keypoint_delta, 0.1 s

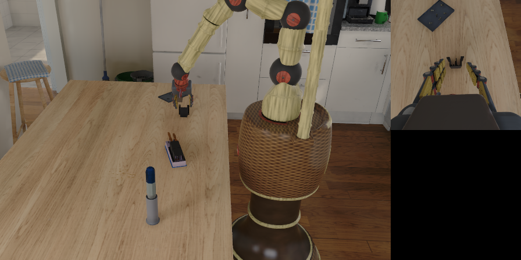R -49 859 1791, 4 84 55, 100 -1 -6, 60. Base. Camera 944, 1 49 87, 100 -1 0

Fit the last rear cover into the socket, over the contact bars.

R499529471501462544501462545
